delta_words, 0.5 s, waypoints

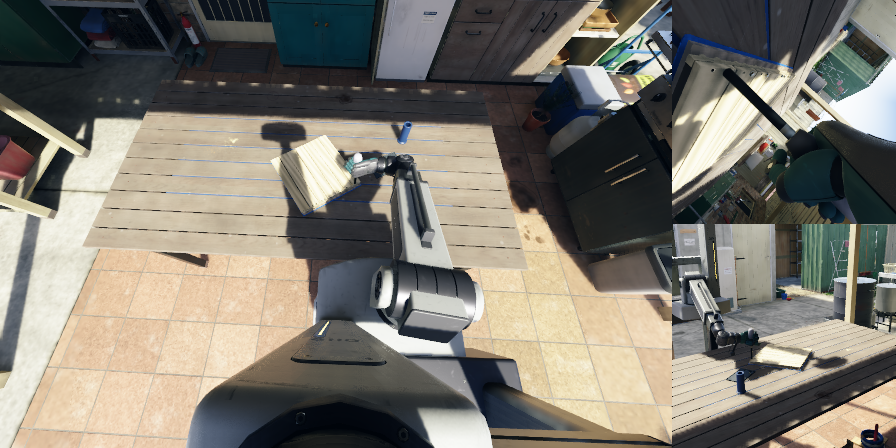R 39 746 575, -68 6 73, -71 18 -68, 0, tips 35 66 101, 18 32 74, 5 29 74, -8 26 68, -20 27 69. Base. Camera 884, 0 93 36, 100 0 0

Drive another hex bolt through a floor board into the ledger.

R right 1 up 6 near 1 tipaway 1t498502499i501500500m500500500r500501488l502501479 B500500500
